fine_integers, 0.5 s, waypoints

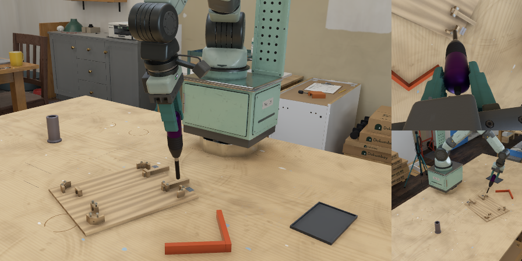R 433 102 221, -31 -2 -95, -89 -36 29, 34. Camera 1094 614 485, -78 -53 -33, -57 82 2
43251,10209,22072,24119,-16567,-3656,3439

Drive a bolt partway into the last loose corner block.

55661,3758,24091,25804,-17485,-1909,0
